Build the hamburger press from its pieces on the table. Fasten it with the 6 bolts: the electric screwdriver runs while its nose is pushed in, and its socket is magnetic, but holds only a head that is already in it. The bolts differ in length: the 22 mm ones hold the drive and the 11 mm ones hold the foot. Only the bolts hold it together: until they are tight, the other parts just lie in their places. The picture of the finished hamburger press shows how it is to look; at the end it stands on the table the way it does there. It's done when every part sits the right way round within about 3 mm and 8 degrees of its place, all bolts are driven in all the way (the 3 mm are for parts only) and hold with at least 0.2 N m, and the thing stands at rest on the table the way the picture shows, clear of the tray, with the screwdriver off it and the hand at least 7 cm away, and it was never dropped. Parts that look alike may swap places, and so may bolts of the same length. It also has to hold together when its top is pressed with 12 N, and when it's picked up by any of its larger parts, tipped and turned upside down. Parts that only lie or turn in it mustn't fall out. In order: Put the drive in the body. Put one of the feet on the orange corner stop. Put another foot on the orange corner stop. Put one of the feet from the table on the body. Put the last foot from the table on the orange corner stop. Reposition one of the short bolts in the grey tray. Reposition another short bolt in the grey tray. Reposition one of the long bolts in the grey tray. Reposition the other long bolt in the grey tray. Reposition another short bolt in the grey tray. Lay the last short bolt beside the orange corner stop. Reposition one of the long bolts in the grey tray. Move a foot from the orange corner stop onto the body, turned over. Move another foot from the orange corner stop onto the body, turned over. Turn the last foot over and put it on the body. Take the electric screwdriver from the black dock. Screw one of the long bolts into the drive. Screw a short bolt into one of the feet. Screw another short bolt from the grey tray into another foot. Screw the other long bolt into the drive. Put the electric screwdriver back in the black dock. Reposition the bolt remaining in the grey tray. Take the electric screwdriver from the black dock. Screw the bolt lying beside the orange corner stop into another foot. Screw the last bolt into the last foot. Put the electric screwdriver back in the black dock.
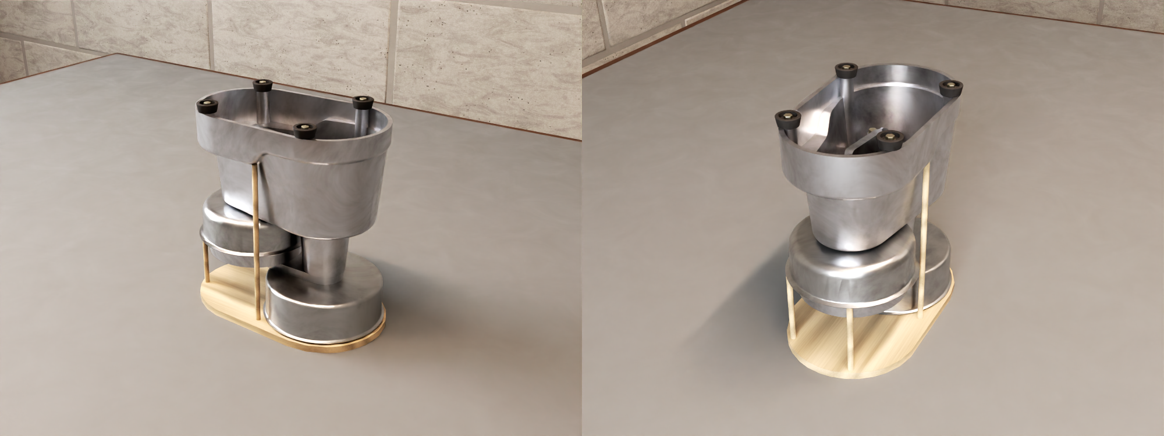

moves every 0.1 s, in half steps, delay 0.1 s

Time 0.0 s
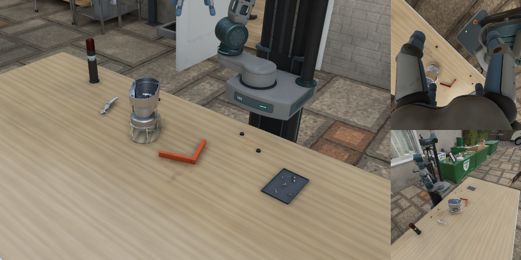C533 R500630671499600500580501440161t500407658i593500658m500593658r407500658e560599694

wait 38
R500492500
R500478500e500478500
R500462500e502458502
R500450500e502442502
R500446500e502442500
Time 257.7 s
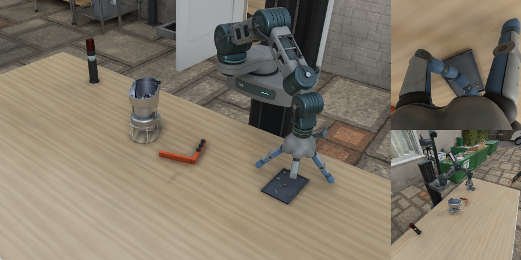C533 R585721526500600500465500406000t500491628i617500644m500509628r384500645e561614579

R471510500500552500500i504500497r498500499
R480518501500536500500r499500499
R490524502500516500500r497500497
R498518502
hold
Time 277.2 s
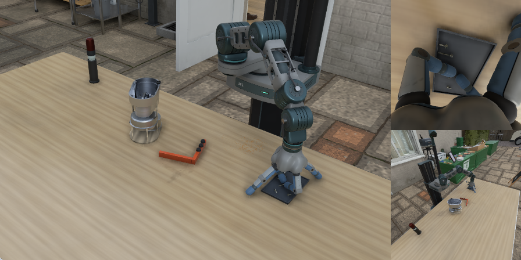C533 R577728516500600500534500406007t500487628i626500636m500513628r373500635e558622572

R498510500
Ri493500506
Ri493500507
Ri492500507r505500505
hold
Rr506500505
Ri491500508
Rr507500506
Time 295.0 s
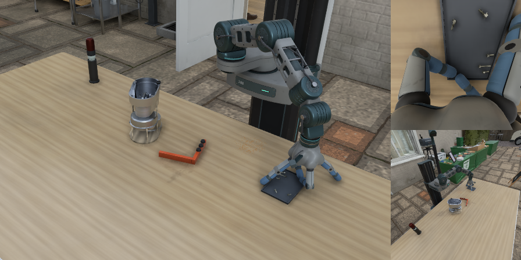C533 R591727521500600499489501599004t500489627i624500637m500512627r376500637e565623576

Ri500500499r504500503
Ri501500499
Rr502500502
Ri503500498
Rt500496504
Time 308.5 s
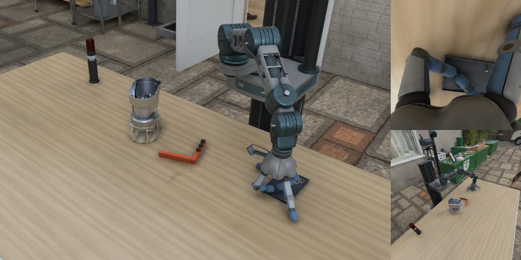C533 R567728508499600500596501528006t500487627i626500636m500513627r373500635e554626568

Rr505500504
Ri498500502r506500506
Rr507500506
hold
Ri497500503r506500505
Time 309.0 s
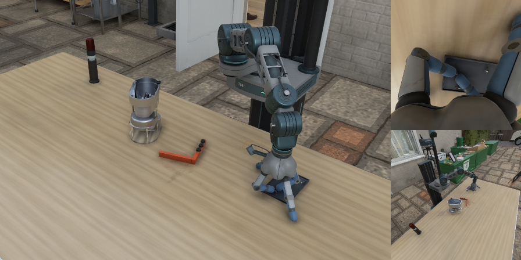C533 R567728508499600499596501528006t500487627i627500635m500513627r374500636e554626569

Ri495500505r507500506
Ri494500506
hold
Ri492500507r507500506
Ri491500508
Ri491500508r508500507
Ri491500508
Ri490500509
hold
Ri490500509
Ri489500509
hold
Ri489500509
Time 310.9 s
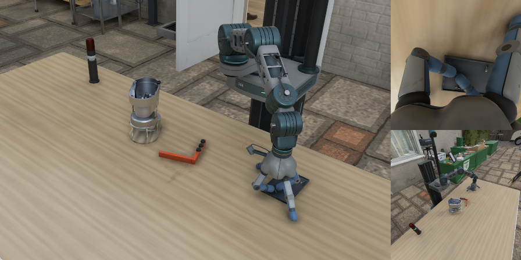C533 R567728508499600501596501528006t500487627i624500638m500513627r374500636e554626568

Rr512500510
hold
hold
Rr511500510
Ri492500507
Rt500505500i497500503m500495500r504500504
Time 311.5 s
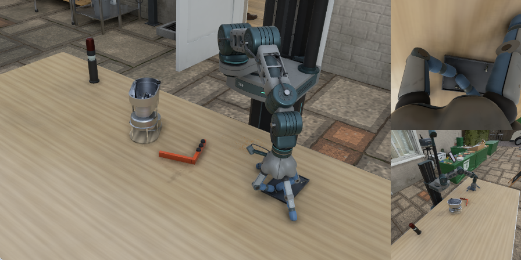C533 R567728508499600500596501528006t500487627i624500638m500513627r375500637e554626568

Ri499500501r502500502
Rt500505500i499500501m500495500r501500501
Rt500501500m500499500
Rt500501498i496500504m500499498r503500503
Ri495500505r505500504
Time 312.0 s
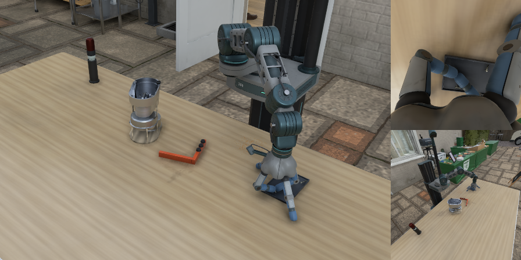C533 R567728508499600500596501528000t500491628i626500636m500509628r374500637e554626569

R500508502i494500505r505500505
R500504502i494500506r506500505
R500496502t500501500r506500506
R500488502i494500506
R500482502r507500506
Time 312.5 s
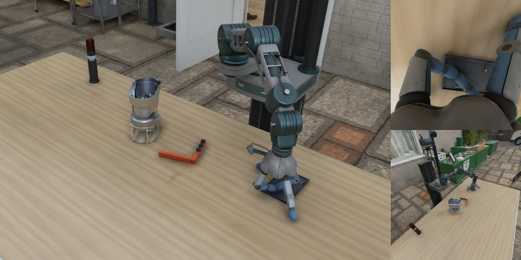C533 R567727508499600500596501528000t500491628i623500639m500509627r377500639e554625569

R500480502r503500503
R500484500
R500492500r502500501
Rr501500500
Rr501500500
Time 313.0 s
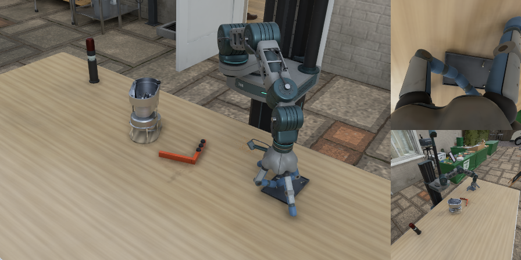C533 R567723508499600500596501528000t500491628i619500642m500510627r382500644e554623570

Rr502500502
Rr502500502
hold
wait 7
Rt500501499
hold
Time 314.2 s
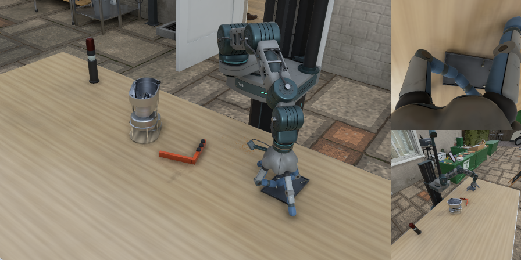C533 R567723508499600500596501528000t500491628i619500642m500510627r385500645e554623570

hold
hold
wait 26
R500498502
R500490508500502500500m500499499
R499482515500506500500t500500499r499500499
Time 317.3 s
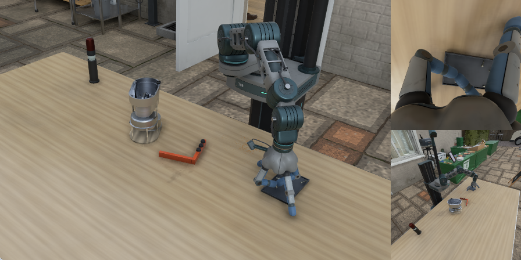C533 R567723509499600500596501528000t500491628i619500642m500510627r385500645e554623570

R497484513500528500500i501500499r498500499
R497494507500554500500r498500498
R501500504500568500500
R501500504500570500500r498500498
R498498502500570500500r497500497e498500502
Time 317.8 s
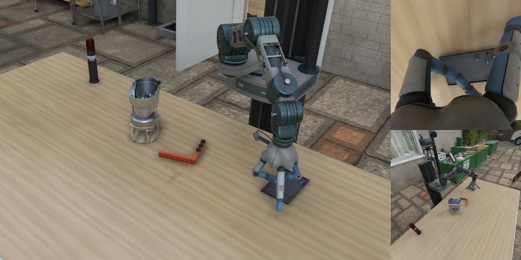C533 R567721511499600500599501488000t500491627i620500642m500509627r382500644e553619572

R498500502500570500500i501500499
R498502502502570500500
R500500502500570500500r501500501
R500500502500570500500
R500500502500570498500r501500501
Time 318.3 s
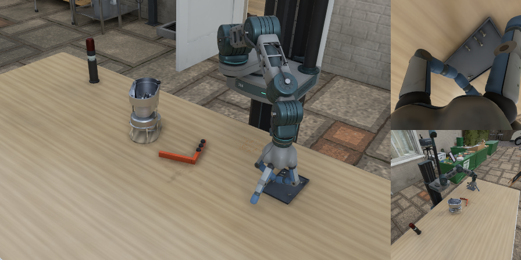C533 R567721512499600500572501430000t500491627i621500641m500509627r380500642e553619572

R500500502500570498500
R500500502500570500500
R500498502500570500500e500502502
R500500502500572500500
R498500502500572500500
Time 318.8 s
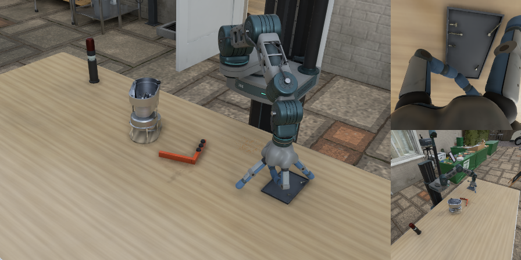C533 R568721513500600500515500401000t500491627i621500641m500509627r381500642e554617572

R498498502500570500500
R500500502500570500500
R501502504500568500500
R498506511500560500500
R498510517500550498500
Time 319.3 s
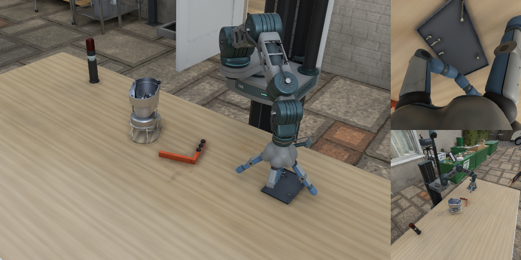C533 R568721514500600500453500412000t500491627i621500641m500509627r381500642e554616572

R500518516500530498500
R500524510
R499518504
hold
R500500500500500500500
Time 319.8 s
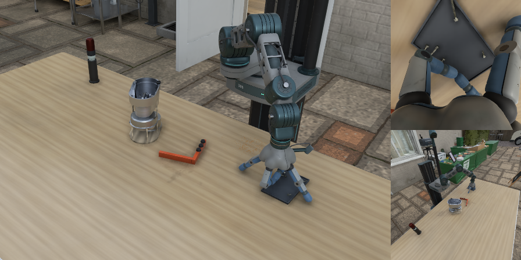C533 R568725516501600500438500422000t500491627i621500641m500509627r381500642e554617572

hold
hold
hold
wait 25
R497500497
R494502491500502500500
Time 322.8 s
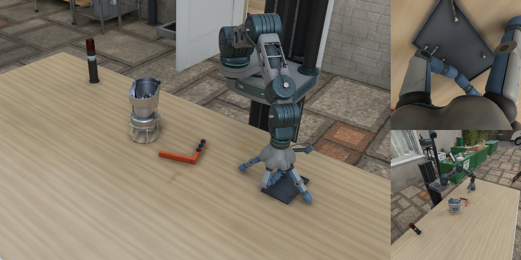C533 R568725516501600500438500422000t500491627i621500641m500509627r381500642e554617572

R496504491
R499506494
R502508500
R503510505
R506512509
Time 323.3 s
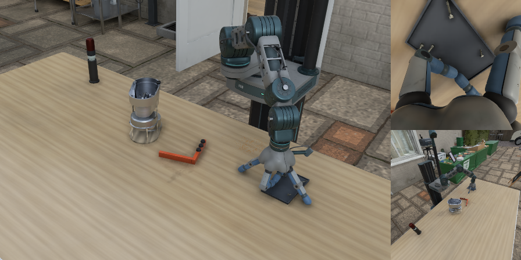C533 R567726515500600500437500422000t500491627i621500641m500509627r379500641e554618571

R507512511
R507512511
hold
hold
hold
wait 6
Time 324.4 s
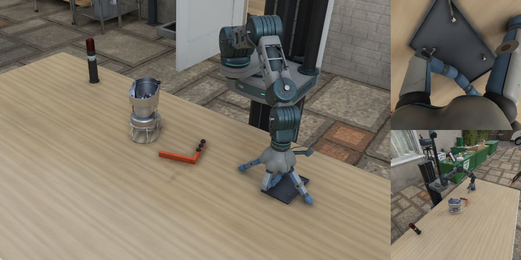C533 R568727516500600500437500422000t500491627i623500639m500509627r377500639e555618571

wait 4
Rt500500501i499500501r503500503
Rt500500501r501500501
Rt500499500i499500500m500501500r501500500
Rt500498499i499500500m500503500r499500499
Ri499500501r501500501
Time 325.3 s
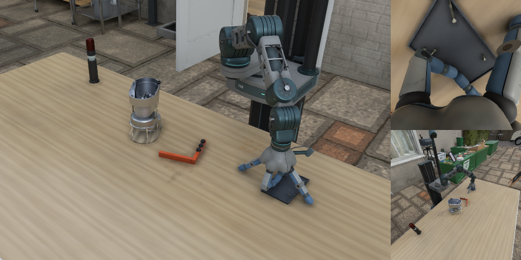C533 R568727516500600500437500422000t500491628i624500638m500510627r375500638e555618571

hold
Rt500499500
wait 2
Ri497500502r503500502
Ri497500503
hold
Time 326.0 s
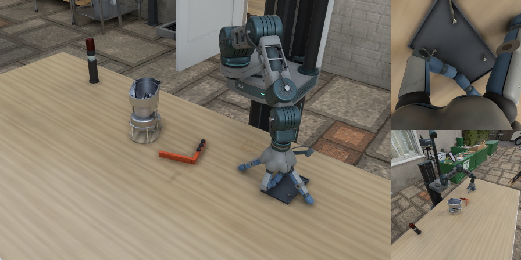C533 R568727516500600500437500422005t500488627i625500637m500512627r375500637e555618571

hold
Rr500500501
Ri496500503
Ri496500504r502500502
Rr506500506
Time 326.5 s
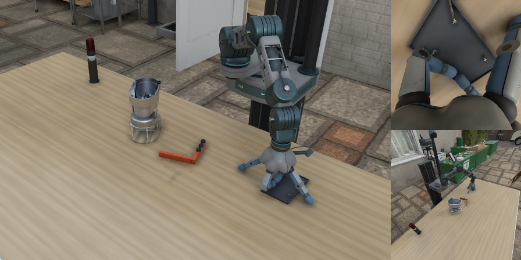C533 R568728516501600500437500422005t500488627i624500638m500512627r374500636e555618571

Ri497500502
Ri496500504r507500506
Rr505500505
Ri495500504r506500505
Rr507500506
hold
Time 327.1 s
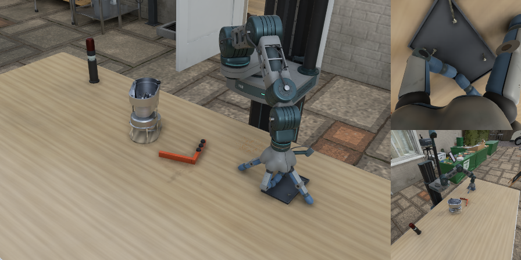C533 R568727516500600500437500422005t500488627i624500638m500512627r375500637e555618571

Ri497500503r508500507
Ri494500505r508500507
hold
Rr509500507
Ri494500506r509500508
Ri493500506
Rr509500508
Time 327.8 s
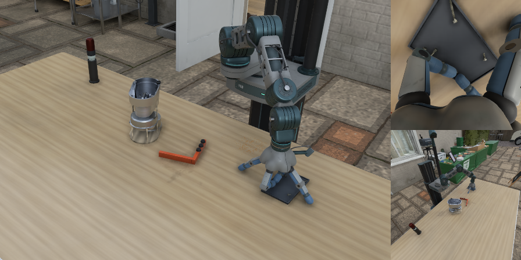C533 R568727516500600500437500422005t500488627i624500638m500512627r375500637e555618571

hold
Ri492500507
Ri491500508
Ri490500508
Ri492500507
Ri493500505r510500508
Ri492500506
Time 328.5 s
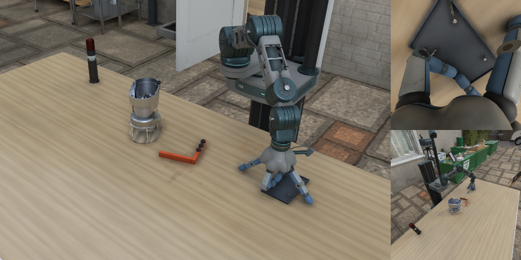C533 R568727516500600500437500422005t500488627i623500639m500512627r375500638e555618571

Rr510500509
Ri491500507
Rr511500509
Ri491500508r509500507
Ri490500508
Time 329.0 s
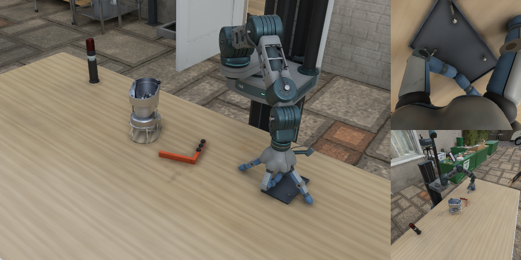C533 R568727516500600500437500422005t500488627i623500639m500512627r376500638e555618571

Ri488500510r510500508
Ri487500510
Ri486500511r512500509
R498506502i487500510
R500494502r512500510
R502480498502492502500i489500508r512500510
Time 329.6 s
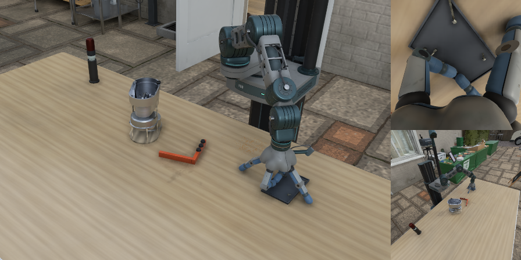C533 R569727516501600500437500422005t500488627i621500641m500512627r377500639e555618571

R506472492500474502500i491500506r510500508
R509470486500456500500i498500501r499500499
R514474480500442500500t500499500i510500492r490500492
R513482476500434500500i513500490r489500491
R515488474500432500500i511500491r492500493
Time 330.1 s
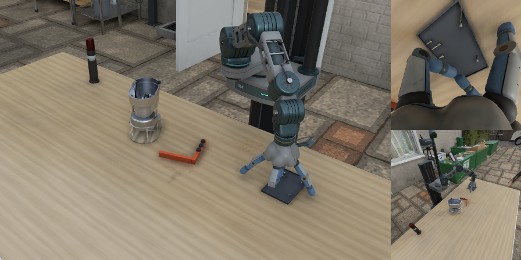C533 R570720514500600500462500408005t500488627i612500647m500512627r385500645e555616572

R513490475500432500500r496500496
R517490474500432500500
R519490473500434500500r499500499
R520496471500438502500i501500499
R518506471500450502500
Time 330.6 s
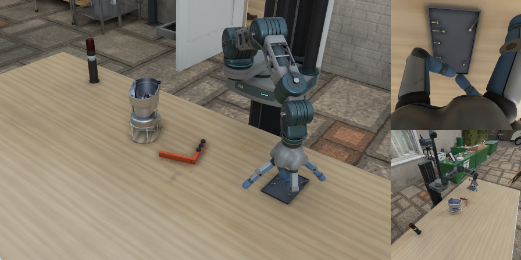C533 R574717507500600501523500403006t500488627i623500638m500512627r377500638e558619568

R514518482500472500500
R507522494
R500514500498498500500
R500504500
hold
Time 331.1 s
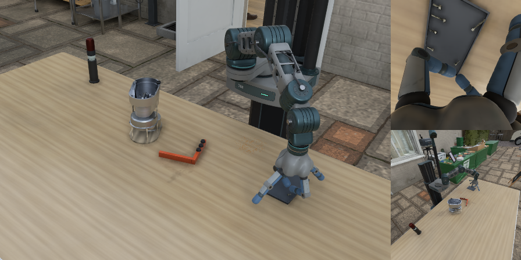C533 R577721503500600501546501411006t500488627i624500638m500512627r376500638e561623565

hold
hold
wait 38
R500508502e496510501
R501520506
R500526508
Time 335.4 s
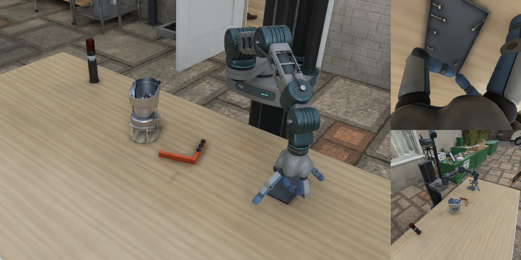C533 R577721503499600500546501411006t500488627i624500638m500512627r376500638e561624565

R501524506
R501518504
R499518504
R498518502
R498516500i499500501r501500501
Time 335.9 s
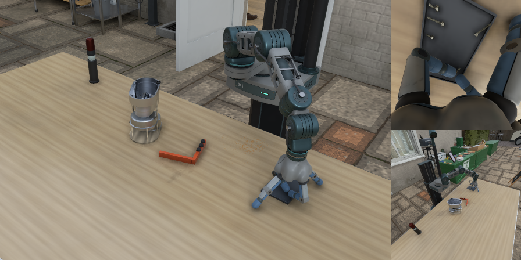C533 R577727504499600500546501411006t500488627i624500637m500512627r376500638e561627564

R498514502
Ri499500502r501500502
hold
hold
Ri496500504
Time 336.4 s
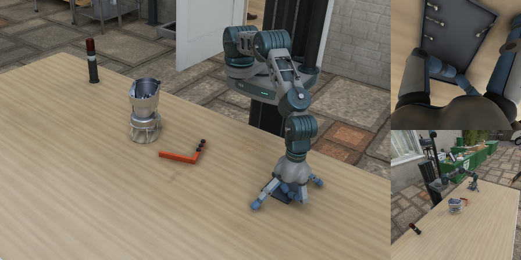C533 R577728504500600500546500411006t500488627i627500635m500512627r374500636e561627564

Ri497500503r502500502
hold
Ri497500503
Ri496500504r503500503
hold
Ri495500505
Rr504500503
Rr504500504
Rt500504500i495500505m500496500
Rt500505500i497500503m500495500r503500503
hold
Rt500501500m500499500
Rt500500499i496500504m500499498r504500504
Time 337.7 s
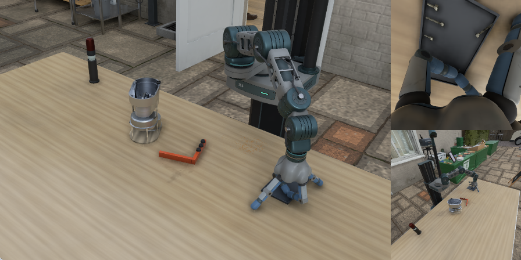C533 R577728504500600500546500411000t500491628i627500636m500509628r373500636e561627564

Ri495500505r505500505
Ri494500506r506500506
R498506500t500501499m500499499
R498500500i493500506r507500506
R500492500i493500506m500499500
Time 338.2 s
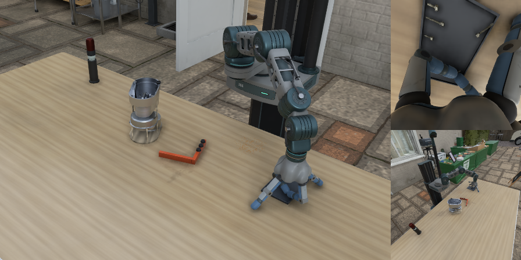C533 R577728504500600500546500411000t500491627i626500636m500509627r374500636e561627564

R500486500
R500482500i493500506r507500506
R500480500t500501500
R500486500i496500503r504500503
hold
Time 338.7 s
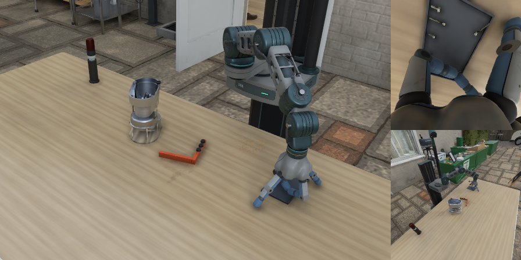C533 R577724504499600500546501411000t500491627i618500643m500509628r382500644e561625565

hold
hold
Rm500498498
hold
hold
